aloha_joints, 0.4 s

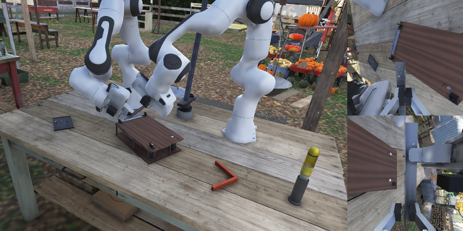R joints 12 17 8 126 74 65 -26, 516 -41 207, -24 85 -46, 24 51 82, 11. L joints 37 4 -1 133 50 48 -185, 441 -4 227, -25 -51 -82, 1 85 -53, 0. Camera 1263 511 648, -82 -38 -43, -45 89 8
[0.652, 0.074, -0.026, 2.318, 0.868, 0.834, -3.225, 0.00, 0.215, 0.288, 0.131, 2.199, 1.287, 1.131, -0.453, 0.14]

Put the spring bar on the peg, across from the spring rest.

[0.652, 0.073, -0.026, 2.319, 0.868, 0.834, -3.224, 0.00, 0.173, 0.219, 0.079, 2.209, 1.141, 1.184, -0.381, 0.19]
